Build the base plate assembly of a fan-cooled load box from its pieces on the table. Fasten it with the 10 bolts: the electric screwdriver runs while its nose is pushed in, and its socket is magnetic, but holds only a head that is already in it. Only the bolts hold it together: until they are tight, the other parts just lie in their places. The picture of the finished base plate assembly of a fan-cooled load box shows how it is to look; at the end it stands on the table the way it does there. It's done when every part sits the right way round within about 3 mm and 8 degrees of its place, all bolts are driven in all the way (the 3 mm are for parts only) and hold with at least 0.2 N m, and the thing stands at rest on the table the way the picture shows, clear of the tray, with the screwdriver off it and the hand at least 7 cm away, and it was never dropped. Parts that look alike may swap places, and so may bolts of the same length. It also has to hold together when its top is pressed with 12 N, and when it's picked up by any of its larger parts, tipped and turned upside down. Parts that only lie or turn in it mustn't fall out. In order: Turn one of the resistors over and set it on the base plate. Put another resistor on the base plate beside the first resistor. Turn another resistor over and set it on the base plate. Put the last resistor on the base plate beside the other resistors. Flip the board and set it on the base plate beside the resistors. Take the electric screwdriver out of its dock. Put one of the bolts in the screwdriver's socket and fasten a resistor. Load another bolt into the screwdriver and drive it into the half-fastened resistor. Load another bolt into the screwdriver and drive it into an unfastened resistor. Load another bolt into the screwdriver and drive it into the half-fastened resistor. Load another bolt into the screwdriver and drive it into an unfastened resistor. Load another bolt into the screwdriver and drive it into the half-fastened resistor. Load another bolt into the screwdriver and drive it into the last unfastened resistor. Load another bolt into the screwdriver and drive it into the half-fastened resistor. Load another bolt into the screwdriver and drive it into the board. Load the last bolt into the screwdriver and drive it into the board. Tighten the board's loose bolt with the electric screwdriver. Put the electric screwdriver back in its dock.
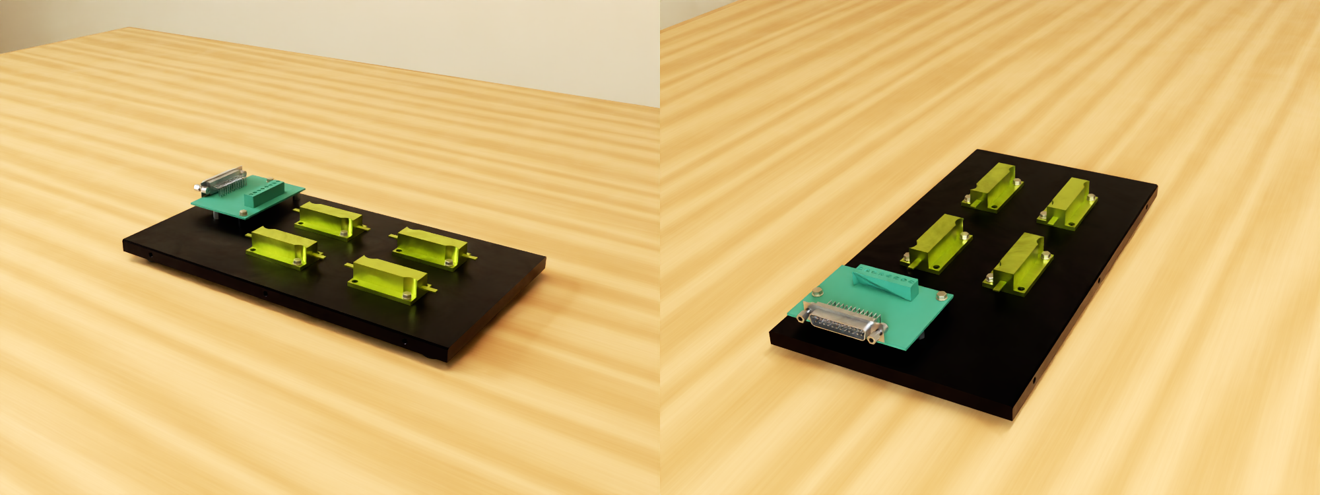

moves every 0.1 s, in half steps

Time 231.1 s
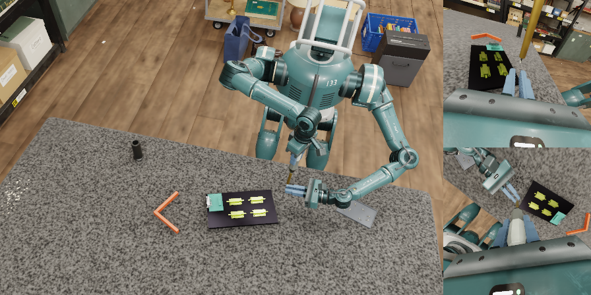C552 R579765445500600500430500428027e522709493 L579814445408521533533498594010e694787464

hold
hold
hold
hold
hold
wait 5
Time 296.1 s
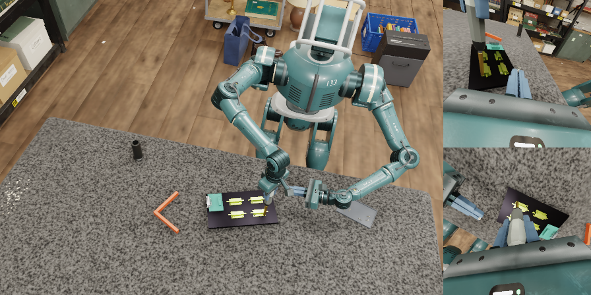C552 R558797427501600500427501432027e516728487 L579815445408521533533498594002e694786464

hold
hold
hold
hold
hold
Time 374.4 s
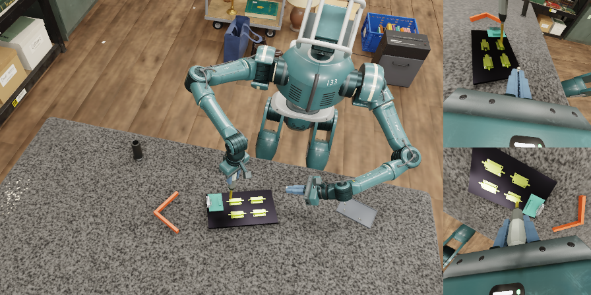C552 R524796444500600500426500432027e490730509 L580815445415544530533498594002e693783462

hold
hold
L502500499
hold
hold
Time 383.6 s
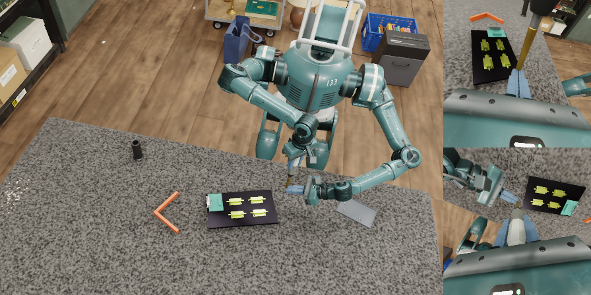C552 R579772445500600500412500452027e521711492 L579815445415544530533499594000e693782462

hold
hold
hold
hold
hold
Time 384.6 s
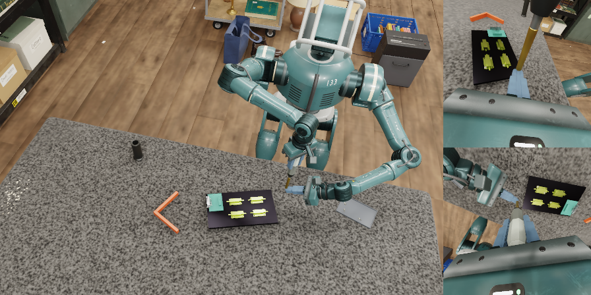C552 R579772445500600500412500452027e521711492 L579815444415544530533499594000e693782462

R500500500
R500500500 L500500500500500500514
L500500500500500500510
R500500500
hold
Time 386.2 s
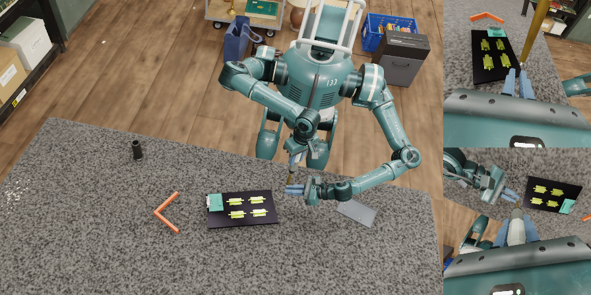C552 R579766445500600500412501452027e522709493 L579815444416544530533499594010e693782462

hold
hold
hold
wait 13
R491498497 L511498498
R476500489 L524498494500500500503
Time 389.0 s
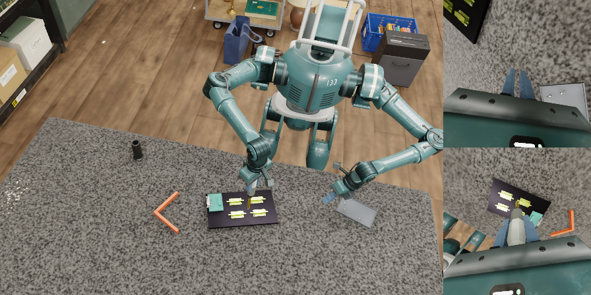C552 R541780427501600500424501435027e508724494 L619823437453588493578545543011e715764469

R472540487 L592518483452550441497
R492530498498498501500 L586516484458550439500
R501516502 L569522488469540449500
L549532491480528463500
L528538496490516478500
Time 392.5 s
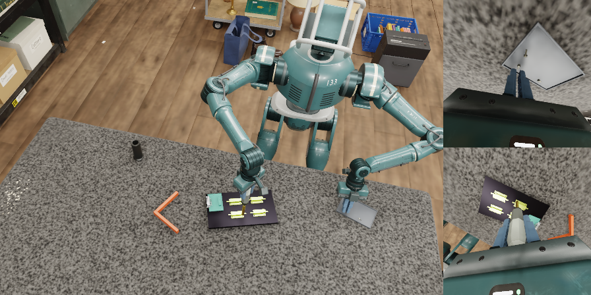C552 R536791425500600500426500432027e506728493 L643836432496594466599500488006e715764469

R501510502 L502512499
R500506500 L500508500
R499504498 L498506501
L500504500
R498506501 L500502500
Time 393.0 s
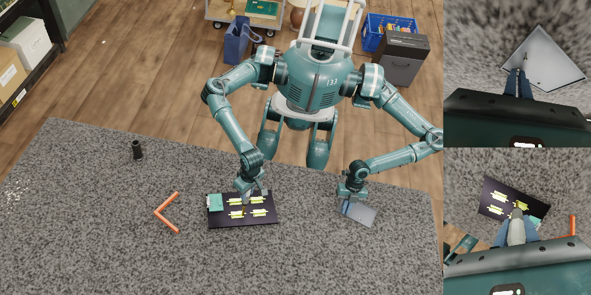C552 R536793425501600500426501432027e506729493 L643838432496594466599500488006e715764469

hold
hold
R499504498
hold
hold
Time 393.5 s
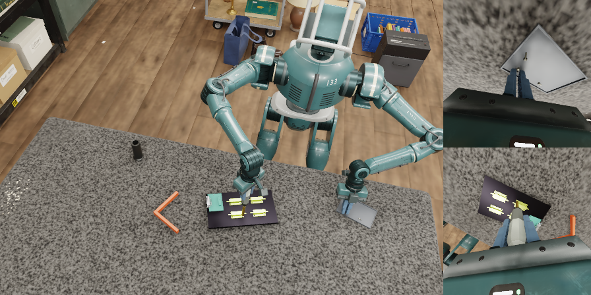C552 R536793425501600500426501432027e506729493 L643838432496594466599500488006e715764469

hold
hold
hold
hold
hold
hold
hold
hold
R500500500
R500498500
R500502500
R500506500
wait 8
R499502498
R499498498
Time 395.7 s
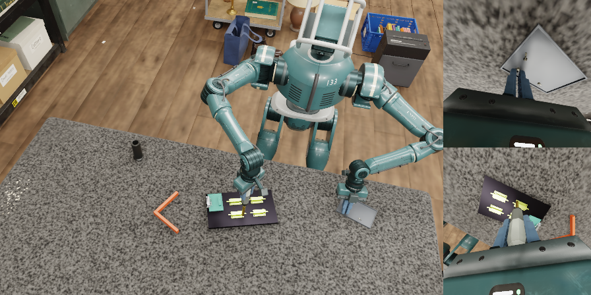C552 R536793425501600500426500432027e506729493 L643838432496594466599500488006e715764469

R499498498
R499500498
R500502500
hold
hold
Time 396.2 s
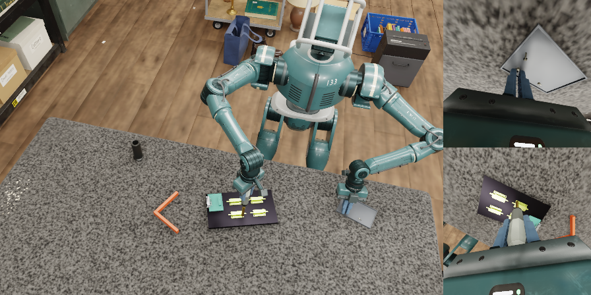C552 R536794425500600500426500432027e506729493 L643838432496594466599500488006e715764469

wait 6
R500502500 L500502500498500501497
R500506500
R500508500 L500502500500500500500
R500508500
R500510500
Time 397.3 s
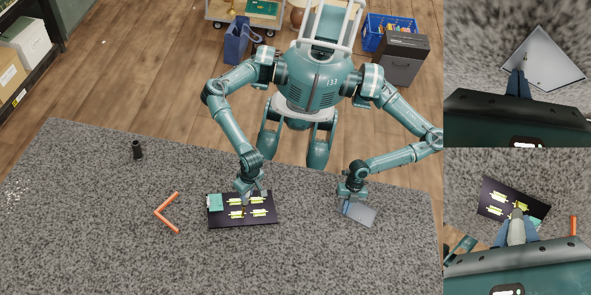C552 R536795425501600500426501432027e506730493 L643838432496594466599500488002e715764469

R500514500
R500514500
hold
hold
R498512501
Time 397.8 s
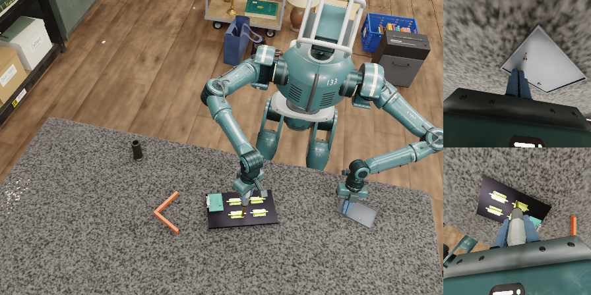C552 R536795425500600500426500432027e506730493 L643838432496594466599500488002e715764469

hold
R499512498
hold
R500512500
L500496500
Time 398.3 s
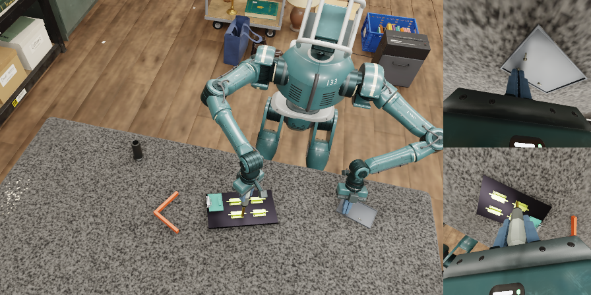C552 R536796425500600500426500432027e506731492 L643838433496594466599500488002e715764470

L500482500
R498512501 L493466500502496503500
L478456503507488514500
L457456507516476528500
L436466511530460545500
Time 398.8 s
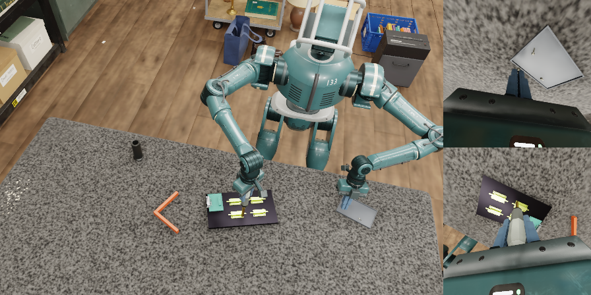C552 R536796425500600500426500432027e506731493 L640831433491595469600508494002e716762470

R500512500 L417474512539450556500
L410474512547446557500e486510490
L406474514555448555500
L406474514562450550500
L409476514567452544500
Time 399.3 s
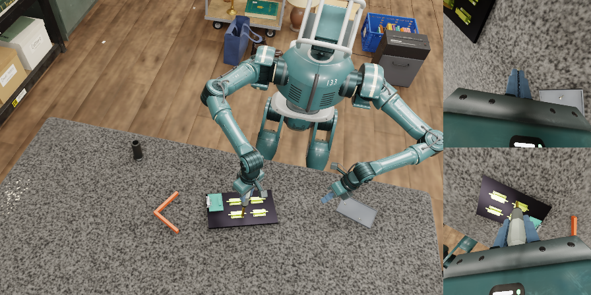C552 R536796425500600500426500432027e506731493 L615822437450586499572542555002e712766467

L411476513571454539500
R500512500 L412474515574460535500
L411470518573466531500
L413470521564474525500
R498512501 L420480524543484515500
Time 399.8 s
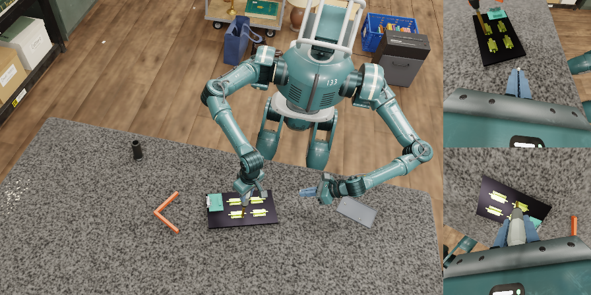C552 R536796425500600500426500432027e506731493 L591815442423558525536507593002e700777463

L432490521523492506500
L452498515
R500512500 L471500507501500502500
L487500502
L496500501
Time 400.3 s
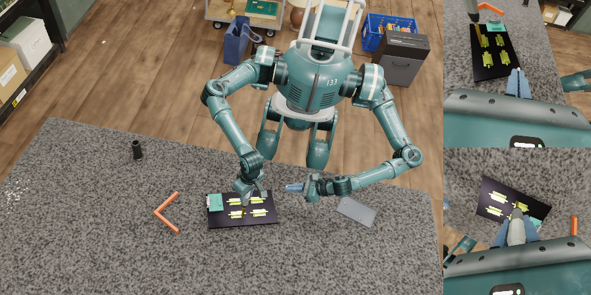C552 R536796425500600500426500432027e506731493 L580813445420553529533498594002e693779460

hold
hold
hold
hold
hold
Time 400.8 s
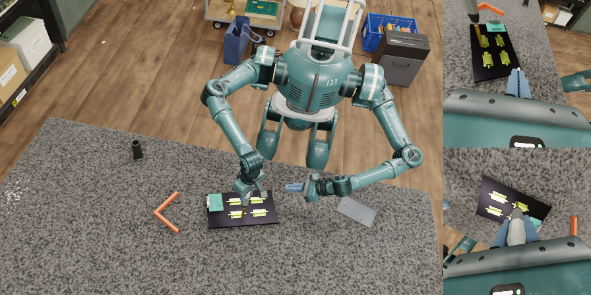C552 R536796425500600500426500432027e506731493 L580813445420553528533499594002e693779460

hold
hold
hold
hold
hold
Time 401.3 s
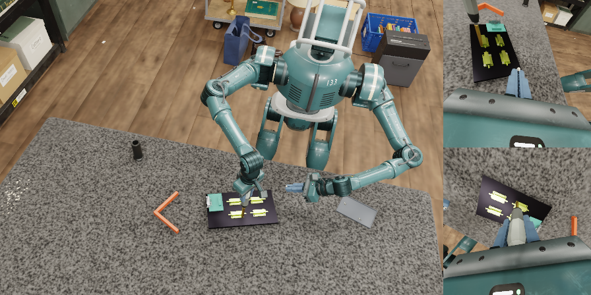C552 R536796425500600500426500432027e506731493 L580813445420553528533499594002e693779460

hold
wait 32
R500504500
R499496498
R499478498
R504456499
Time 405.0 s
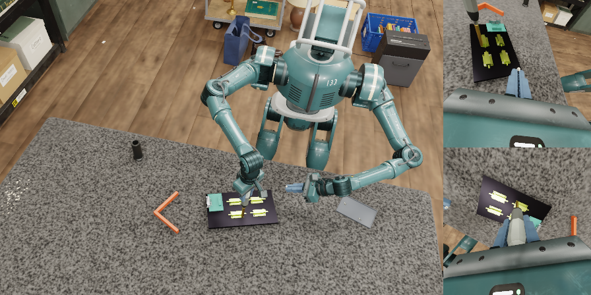C552 R536795425500600500426501432027e506731493 L580814445420553529533499594002e693779460

R514428503
R525420510e515458505
R539420520 Le501492497
R551422531
R560430537500502500500
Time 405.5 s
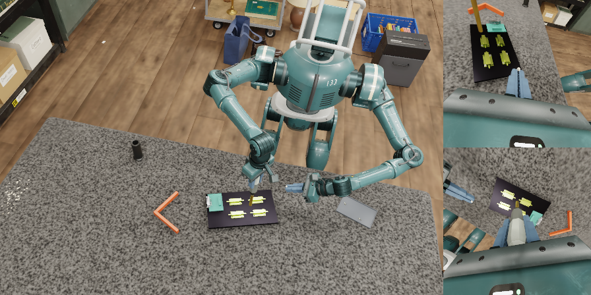C552 R544775429500600500426500432027e509720495 L580813445420553528533499594002e693778460

R566446538502504499500
R576464539500508500500
R582480542500512500500
R587490541500514500500
R583496539502516499500
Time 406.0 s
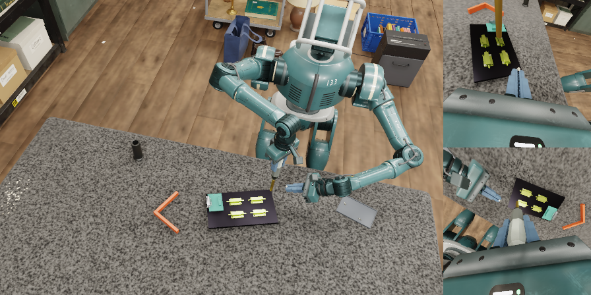C552 R562766438500600500422500438027e515713495 L580814445420553529533499594002e693778460

R575500534500514500500
R562504529500512500500e530484495
R541510519500508500500
R521512510
hold
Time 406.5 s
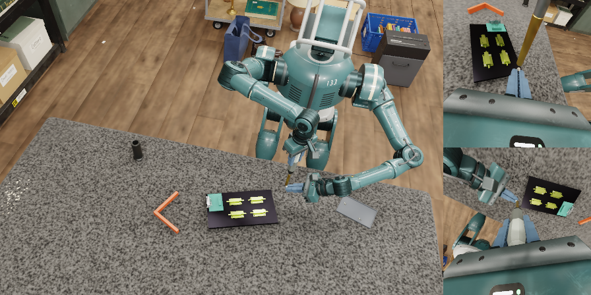C552 R579768446500600500416500446027e521710493 L580814445420553529533499594002e693778460

hold
hold
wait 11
R500500500
R500506500
R498510501
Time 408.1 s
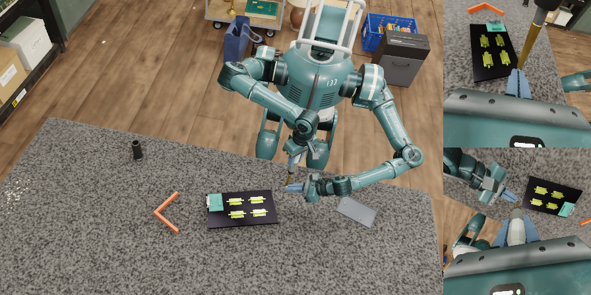C552 R579770446500600500416500446027e521710493 L580814445420553529533499594002e693778460

R498510501
R498508501
R500504500
R502500499
R504500499
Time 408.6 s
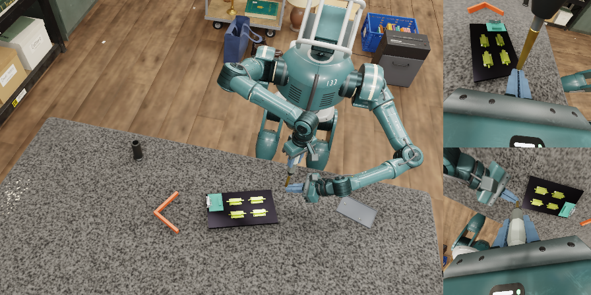C552 R579771446500600500416500446027e521711492 L580814445420553529533499594002e693779460

R507500500500498500500
R503500501502486499500
R498500504502470499500
R497500502501464497500
R498500504502466499500
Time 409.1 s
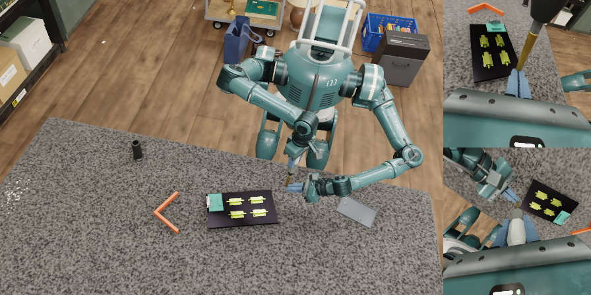C552 R579771446500600500429500430027e520712492 L580813445420553529533499594002e693778460

R499500503502478499500
hold
L500498500500500500497
hold
hold
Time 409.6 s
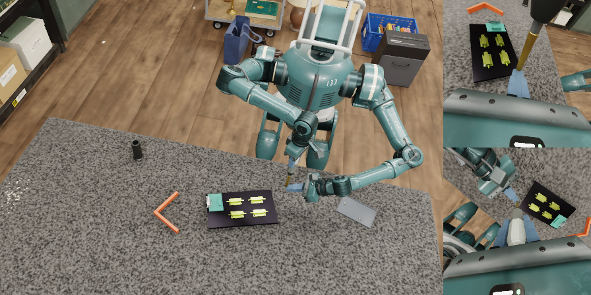C552 R579771446501600500433500425027e519713492 L580814446420553529533499594000e693778460

hold
hold
hold
hold
hold
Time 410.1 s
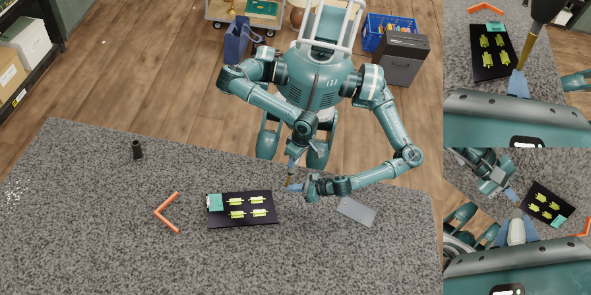C552 R579771446501600500433500425027e519713492 L580813446420553529533498594000e693778460

R500498500 L500500500
hold
hold
hold
hold
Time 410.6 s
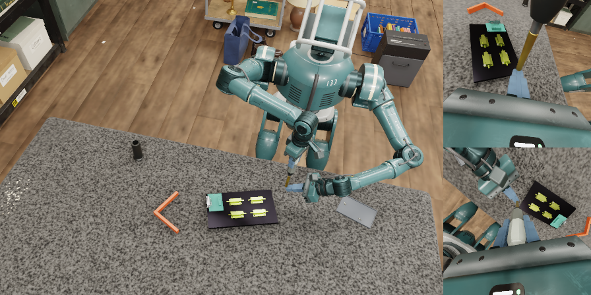C552 R579771446500600500433500425027e520713492 L580814445420553529533499594000e693778460

hold
hold
hold
L500500500500500500514
R501500502 L500500500500500500510
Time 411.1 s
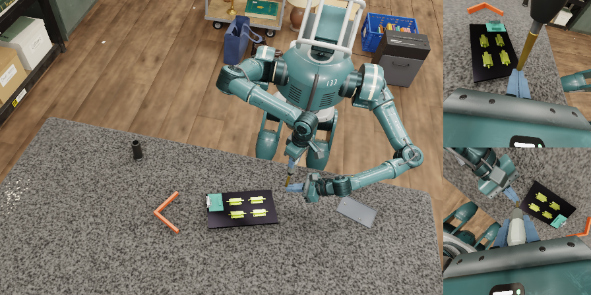C552 R579771446500600500433501425027e520713492 L580814445420553529533499594000e693778460

R501498502500500500500
R500498500
R500496500
R500492500
R499484498
R499476498
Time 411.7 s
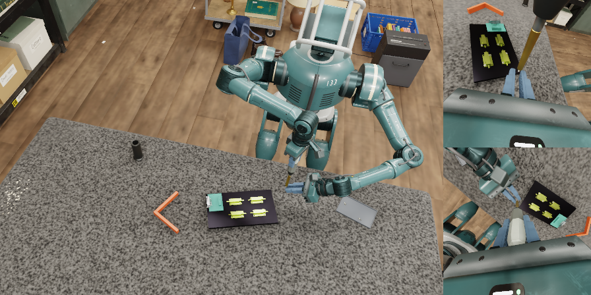C552 R579770446501600500433501425027e520713492 L580813445420553529533499594010e693778460

R500474500
R501476502
R501482502
hold
hold
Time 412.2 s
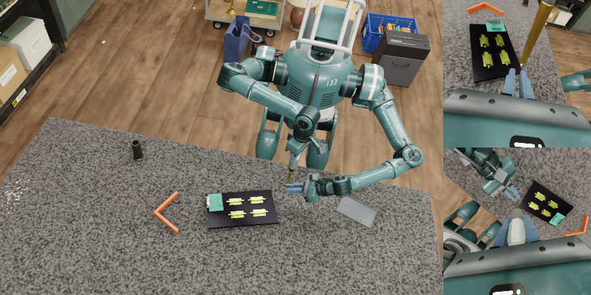C552 R579765446501600500433501425027e520711493 L580814445420553529533499594010e693778460

hold
hold
hold
hold
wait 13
R495498496 L505500497
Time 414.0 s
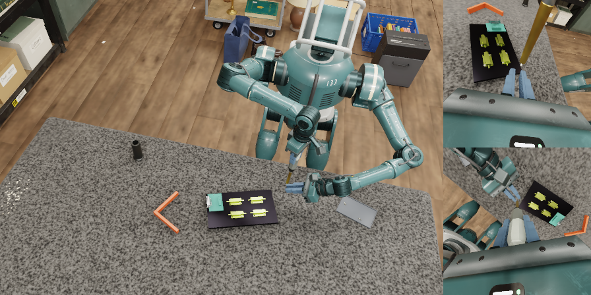C552 R579765446501600500433501425027e520711493 L580814445420553529533499594010e693778460

R482498490 L518500491
R461500485e482500509 L537502487507496496503
R439506480 L560502489519488485500
R424512476500502500500 L574504492533478471495
R414522471500504500500 L578512499548466456496
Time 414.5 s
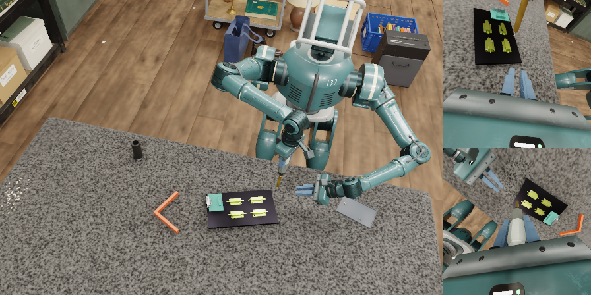C552 R569766443501600500433501425027e514713495 L590814443423556529527487596012e700775462

R411528470500506500500 L576518503556456447500
R414532475500506500500 L574520504557450441500
R417530476498506501500 L577520504554446440500
R416530474501506502500 L579520503550442438500
R415530472500506500500 L579518503546438439503
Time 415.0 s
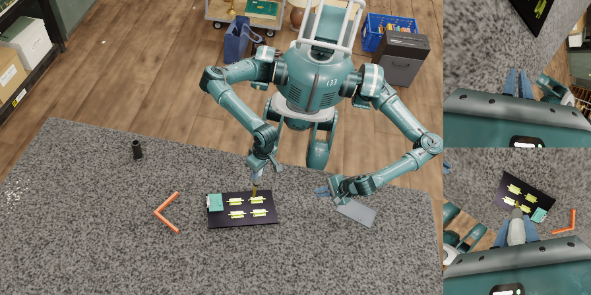C552 R544775435501600500429501430027e504720498 L613820444446577533460442571008e707763463

R414534471500504500500e481522508 L579516503540436438503
R425538473500504500500 L579516503536434438497e512464504
R446542480498504501500 L579516503529430438500
R466540489 L580518505524428439500
R485532495 L578520506520430439500
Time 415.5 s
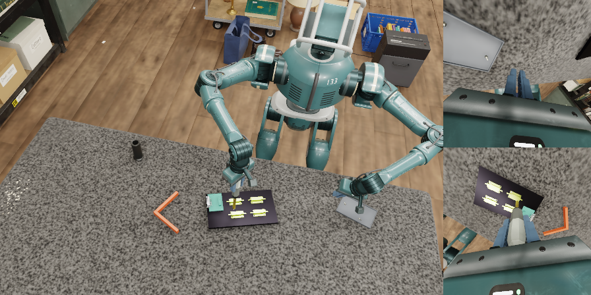C552 R526786429501600500427500432027e500726499 L634824445473591533406469509006e711755464

R497518499 L567522504513438446500
L549532501507454460500
L532538501503472476500
L514534500501488490500
R500498500 L503524501501496497500
